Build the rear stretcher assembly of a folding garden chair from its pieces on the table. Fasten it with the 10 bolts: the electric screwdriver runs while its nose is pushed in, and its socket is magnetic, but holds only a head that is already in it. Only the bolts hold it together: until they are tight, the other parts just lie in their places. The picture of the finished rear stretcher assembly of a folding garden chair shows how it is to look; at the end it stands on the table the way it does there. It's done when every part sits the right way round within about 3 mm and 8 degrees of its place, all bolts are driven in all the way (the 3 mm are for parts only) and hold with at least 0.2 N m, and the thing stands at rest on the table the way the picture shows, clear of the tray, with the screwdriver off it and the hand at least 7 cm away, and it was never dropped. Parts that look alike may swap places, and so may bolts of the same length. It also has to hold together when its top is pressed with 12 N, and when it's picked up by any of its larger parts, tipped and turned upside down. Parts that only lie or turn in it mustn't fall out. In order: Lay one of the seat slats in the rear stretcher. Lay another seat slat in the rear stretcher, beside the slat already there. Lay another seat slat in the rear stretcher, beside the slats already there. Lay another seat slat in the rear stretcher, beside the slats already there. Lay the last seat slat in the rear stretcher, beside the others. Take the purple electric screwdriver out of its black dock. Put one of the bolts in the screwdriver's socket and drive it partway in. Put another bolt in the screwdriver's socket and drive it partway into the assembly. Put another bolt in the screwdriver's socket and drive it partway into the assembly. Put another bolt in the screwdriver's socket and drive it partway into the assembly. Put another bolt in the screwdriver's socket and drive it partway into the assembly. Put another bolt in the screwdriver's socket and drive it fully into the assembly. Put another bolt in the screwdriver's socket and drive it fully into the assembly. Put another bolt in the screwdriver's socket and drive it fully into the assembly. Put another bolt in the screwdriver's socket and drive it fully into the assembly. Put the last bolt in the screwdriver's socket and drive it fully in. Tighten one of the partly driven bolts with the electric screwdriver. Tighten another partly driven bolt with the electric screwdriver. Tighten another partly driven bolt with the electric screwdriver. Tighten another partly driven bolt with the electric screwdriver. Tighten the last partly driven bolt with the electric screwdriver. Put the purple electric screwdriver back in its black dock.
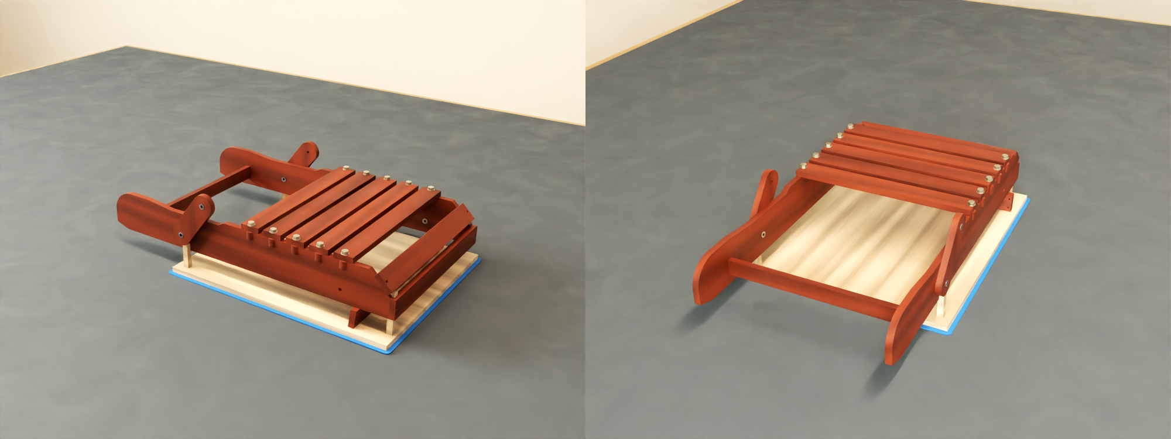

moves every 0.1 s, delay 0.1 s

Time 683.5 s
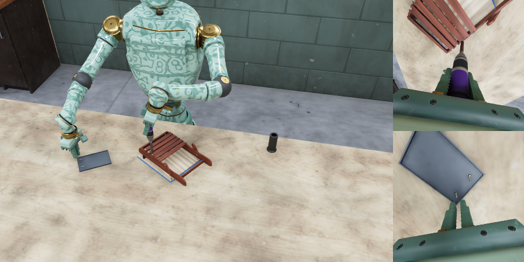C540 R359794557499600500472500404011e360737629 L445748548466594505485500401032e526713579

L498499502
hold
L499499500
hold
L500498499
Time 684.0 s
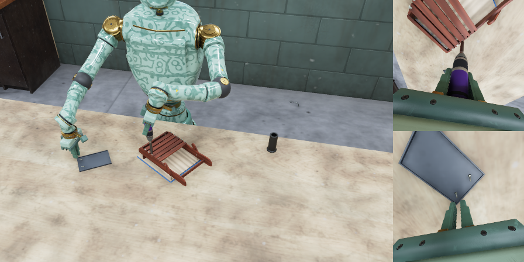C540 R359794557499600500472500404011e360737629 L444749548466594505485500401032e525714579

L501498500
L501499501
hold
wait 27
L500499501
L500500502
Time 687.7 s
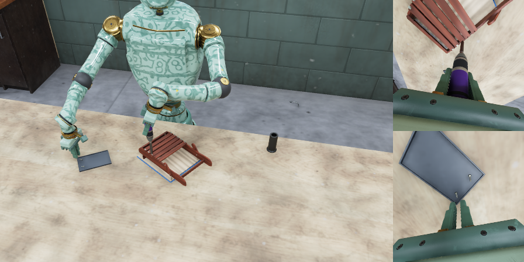C540 R359794557499600500472500404011e360737629 L444749548466594505485499401032e525714579

L500501502
L499500502
L498500501
L498499499
L499499499
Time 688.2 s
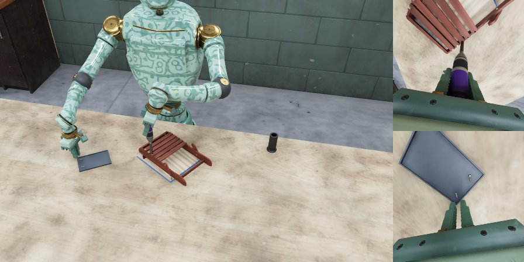C540 R359794557499600500472500404011e360737629 L444750549466594505485499401032e525715579

L500499499500500501500
L501499501
hold
hold
hold
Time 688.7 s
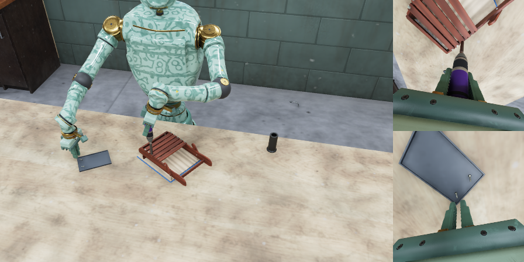C540 R359794557499600500472500404011e360737629 L444750548465594505485500401032e525715579

hold
hold
hold
hold
hold
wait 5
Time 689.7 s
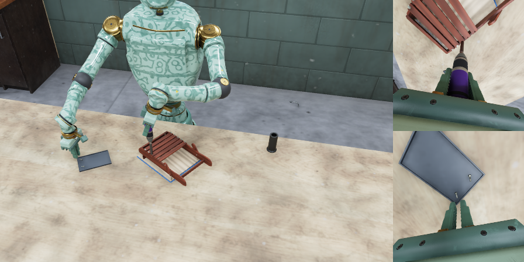C540 R359794557499600500472500404011e360737629 L444750548466594505485500401032e525715579

hold
hold
hold
hold
hold
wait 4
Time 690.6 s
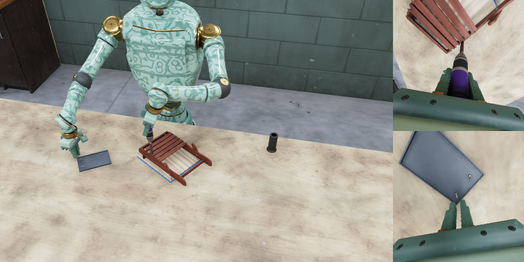C540 R359794557499600500472500404011e360737629 L444750548466594505485500401032e525715579

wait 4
L500500501
L500501501
L500503501
L500505501
L500505500
L500504500
hold
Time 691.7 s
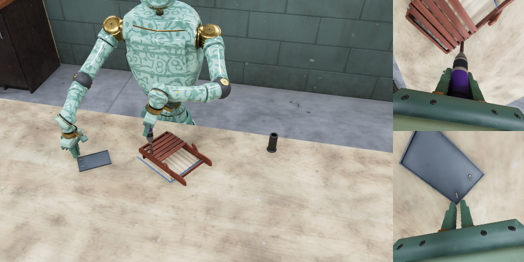C540 R359794557499600500472500404011e360737629 L444751548466594505485499401032e525715579

L500504501
hold
hold
L501503500
hold
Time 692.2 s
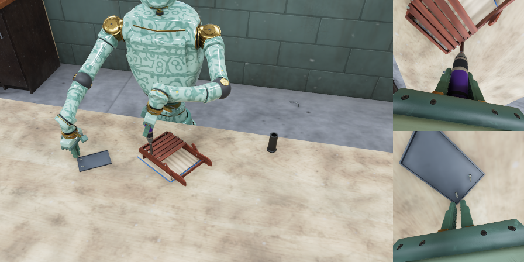C540 R359794557499600500472500404011e360737629 L444751548465594505485499401032e525715579

hold
hold
hold
hold
hold
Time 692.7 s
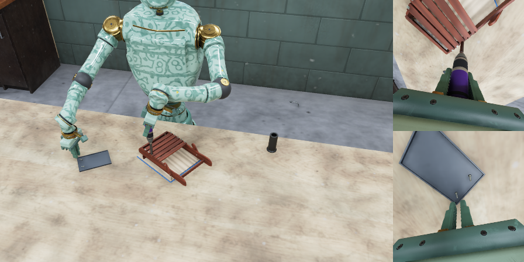C540 R359794557499600500472500404011e360737629 L444751548465594505485500401032e526715579

L500504500
hold
hold
hold
hold
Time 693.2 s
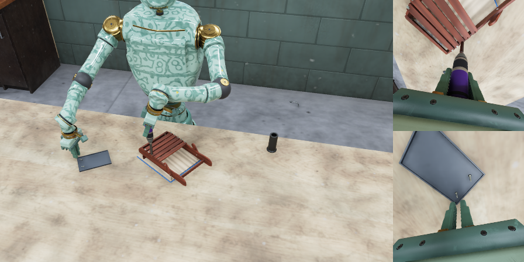C540 R359794557499600500472500404011e360737629 L444751548465594505485500401032e525716579

hold
hold
hold
hold
hold
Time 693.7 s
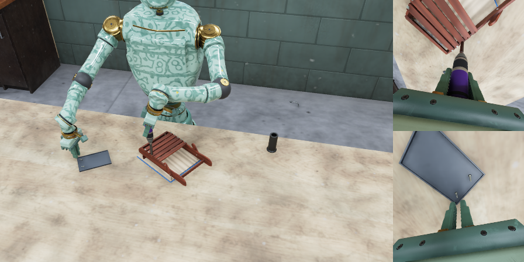C540 R359794557499600500472500404011e360737629 L444751548465594505485500401032e525716579

hold
L500504500
hold
hold
hold
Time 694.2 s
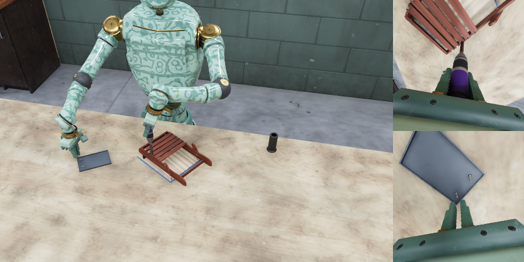C540 R359794557499600500472500404011e360737629 L444751548465594505485500401032e525716579

L500504501
hold
hold
hold
hold
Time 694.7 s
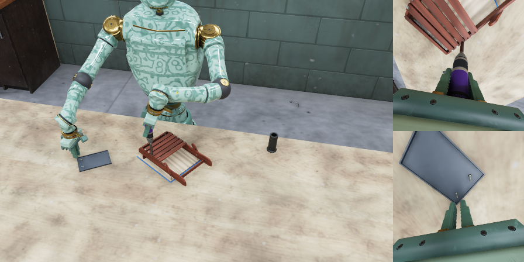C540 R359794557499600500472500404011e360737629 L444752548465594505485500401032e525716579

hold
hold
hold
hold
hold
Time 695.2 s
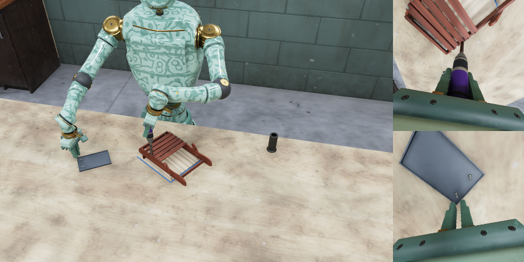C540 R359794557499600500472500404011e360737629 L444752548465594505485500401032e525716579

hold
hold
hold
hold
hold
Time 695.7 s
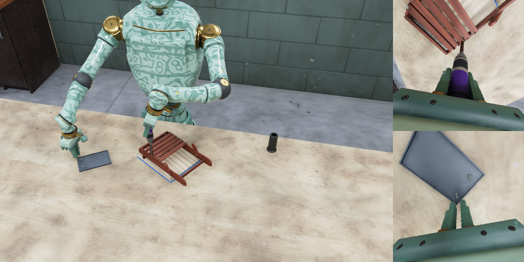C540 R359794557499600500472500404011e360737629 L444752548465594505486500401032e525716579

hold
L500502500
L500499501
L500498501
hold
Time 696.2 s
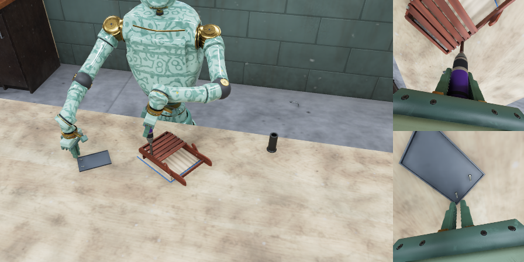C540 R359794557499600500472500404011e360737629 L444751548465594505485500401032e525716579

hold
hold
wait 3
L500500500500498500500
L500499500500495500500
L500496500500495500500
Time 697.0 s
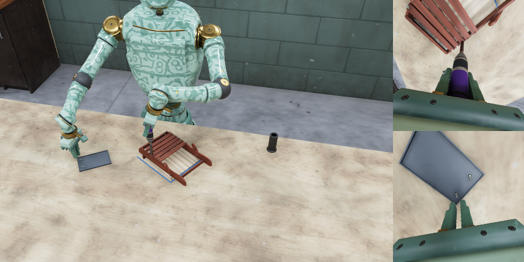C540 R359794557499600500472500404011e360737629 L444751548465594504486500401032e526715579

L500493500
L500493501500502500500
L500496502500505500500
L501498501500505500500
hold
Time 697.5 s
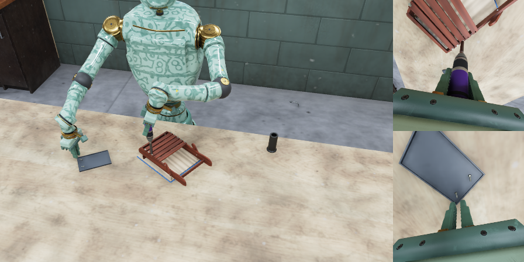C540 R359794557499600500472500404011e360737629 L444750548465594504487500401032e526714579

L500499501
hold
hold
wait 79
R502500500
R509504498500501500500
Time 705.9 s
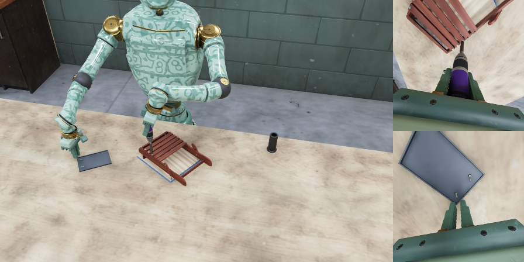C540 R359794557499600500472500404011e360737629 L444750548466594505485500401032e525714579

R515507496
R514507496
R510506498
R505506500
R502505501
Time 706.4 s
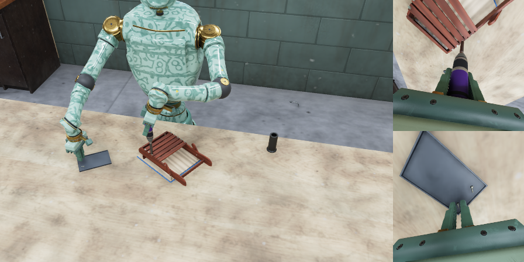C540 R365797555499600500471500404011e363738627 L444750548466594505485500401032e525714579

R500503501
R500502501
hold
hold
hold
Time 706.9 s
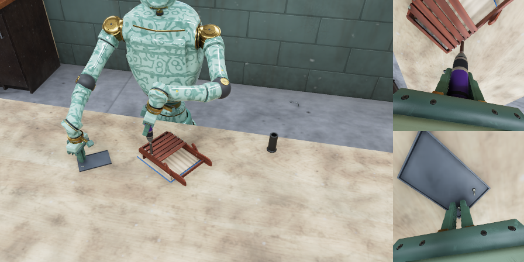C540 R365799555499600500471500404011e364739627 L444750548466594505485500401032e525714579

R500499501500500500497
hold
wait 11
R501500500
R504500499
R507500499
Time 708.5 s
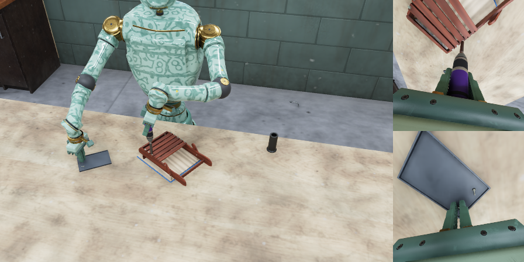C540 R365799555499600500471500404007e364739627 L444750548466594505485500401032e525714579

R508500500
R508499500
R507499500
R506499500
hold
